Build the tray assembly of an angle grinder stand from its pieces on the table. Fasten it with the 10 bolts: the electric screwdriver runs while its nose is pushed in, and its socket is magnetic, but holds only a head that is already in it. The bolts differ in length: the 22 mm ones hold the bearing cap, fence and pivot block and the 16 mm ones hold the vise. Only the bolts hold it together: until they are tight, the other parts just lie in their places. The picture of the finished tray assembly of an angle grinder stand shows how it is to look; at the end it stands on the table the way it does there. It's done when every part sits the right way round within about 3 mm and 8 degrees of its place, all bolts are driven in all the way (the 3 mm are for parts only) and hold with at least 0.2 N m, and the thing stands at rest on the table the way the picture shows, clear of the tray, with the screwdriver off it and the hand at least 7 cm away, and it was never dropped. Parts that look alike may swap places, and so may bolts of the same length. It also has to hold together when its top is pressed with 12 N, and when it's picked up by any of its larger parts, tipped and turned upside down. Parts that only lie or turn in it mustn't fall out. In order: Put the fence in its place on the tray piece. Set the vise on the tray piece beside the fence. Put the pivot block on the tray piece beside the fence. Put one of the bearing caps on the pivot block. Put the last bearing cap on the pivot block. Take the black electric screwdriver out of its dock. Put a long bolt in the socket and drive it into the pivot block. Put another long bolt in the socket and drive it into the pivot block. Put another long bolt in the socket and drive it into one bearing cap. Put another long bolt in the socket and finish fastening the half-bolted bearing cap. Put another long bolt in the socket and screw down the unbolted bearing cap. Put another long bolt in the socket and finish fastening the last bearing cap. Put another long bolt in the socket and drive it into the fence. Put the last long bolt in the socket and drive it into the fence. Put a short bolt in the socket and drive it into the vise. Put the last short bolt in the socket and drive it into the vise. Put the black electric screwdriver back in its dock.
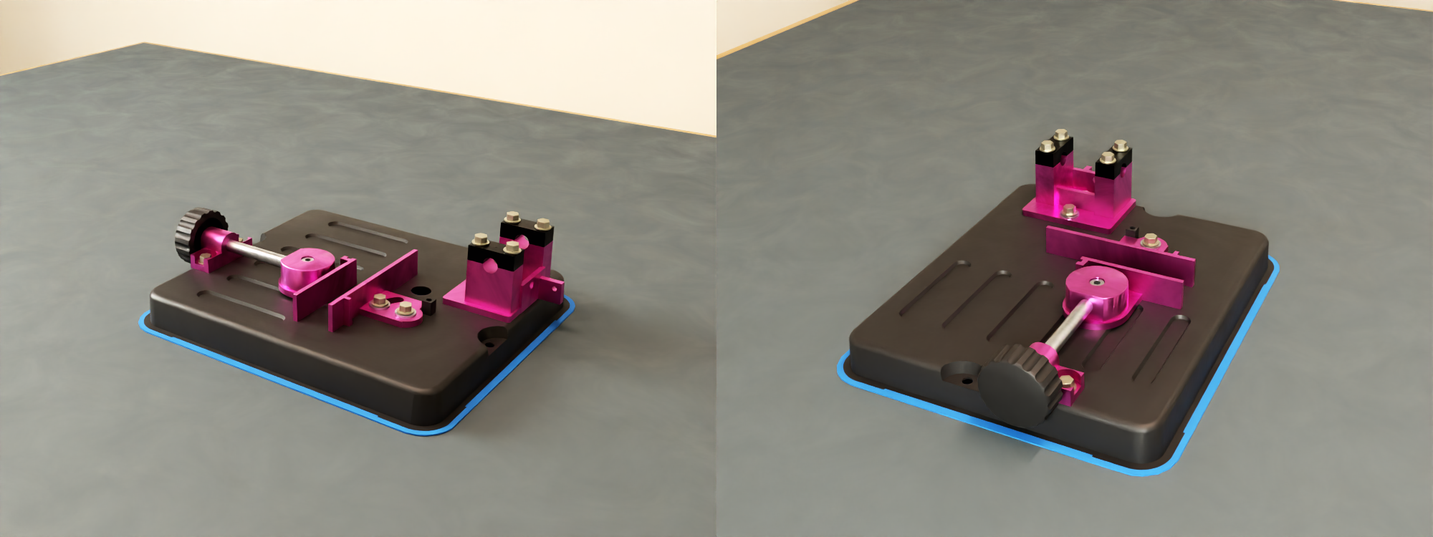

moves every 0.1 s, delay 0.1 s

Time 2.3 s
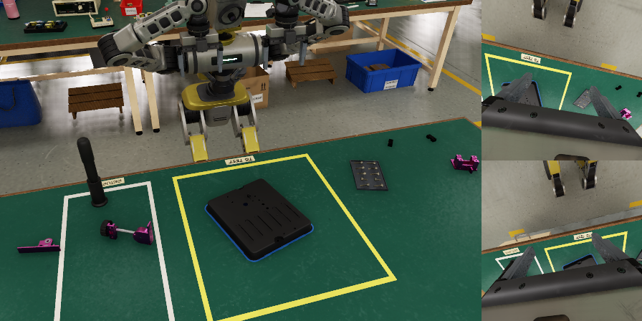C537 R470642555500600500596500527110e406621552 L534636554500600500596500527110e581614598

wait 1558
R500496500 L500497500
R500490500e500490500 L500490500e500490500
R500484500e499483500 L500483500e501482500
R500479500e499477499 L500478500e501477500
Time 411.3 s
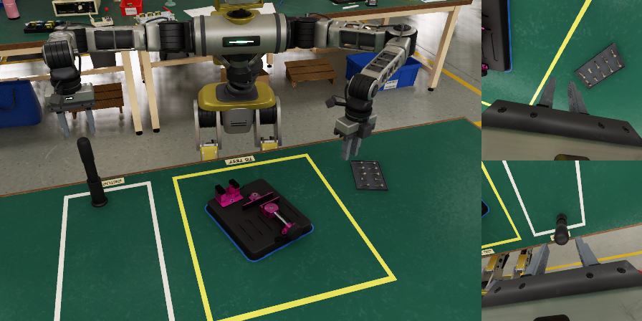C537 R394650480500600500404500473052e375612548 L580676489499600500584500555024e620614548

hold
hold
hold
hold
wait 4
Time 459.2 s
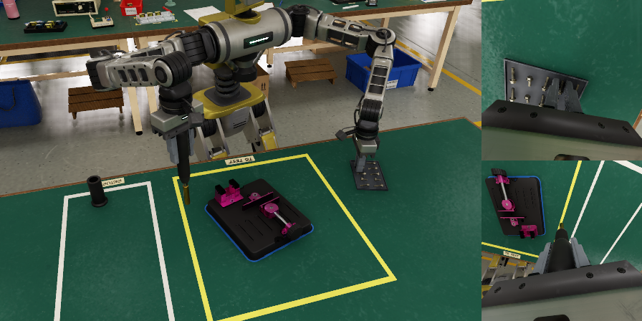C537 R466643443500600500431500428035e417611490 L597710517500600500502500600013e617629581

hold
hold
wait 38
R504498504 L500498500
R511497511 L500493500
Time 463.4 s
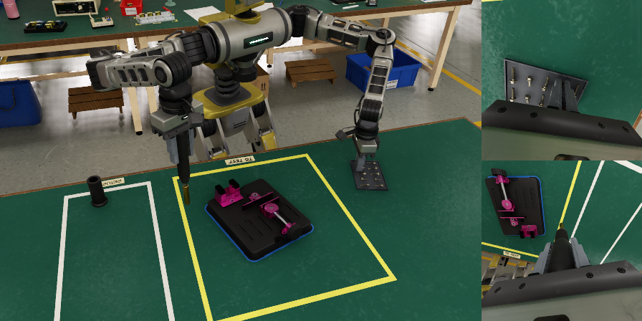C537 R466643443500600500431500428035e417611490 L597710517500600500502500600004e617628581

R519495520 L497487499500497501500
R526493527 L494483499500492503500
R531492532 L490484498499486505500
R534491535e511490494 L486486496498480507500
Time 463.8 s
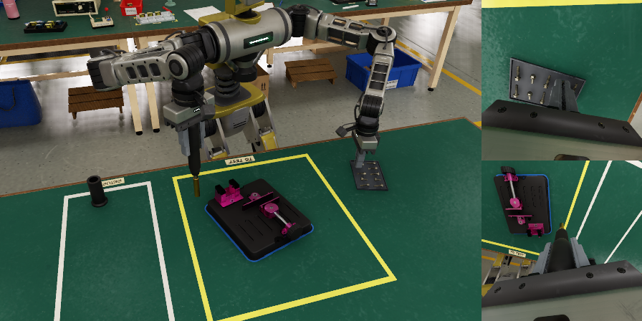C537 R475641452500600499431500428035e419610489 L595705517497600500493500600004e618626582

R536491536 L483490496499476509500
R536492537 L480493495499474511500
R537492537 L479495495500473512500
R538491537 L480495495501472512500
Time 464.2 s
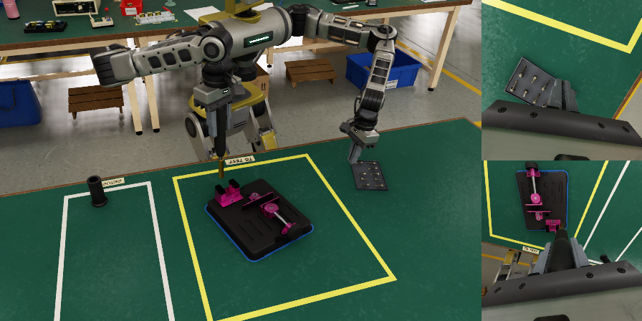C537 R491638467500600499431500428035e426605485 L587701515484598494458498591004e619627584

R538491538e529482491 L480495495502472512500
R537491538 L480494494503473513500
R536491537 L480494495504473514500
R536492537 L480494495505473514500
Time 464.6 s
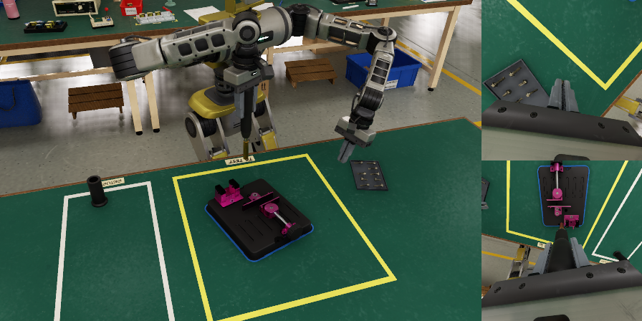C537 R508634483500600499431500428035e440598481 L579698512469594489427484566004e619629585

R535494535e536483498 L479494495506474514500
R532497532 L478494495507475514500e500503500
R526500525 L479494496509475515500
R519504518 L480493496509476515500
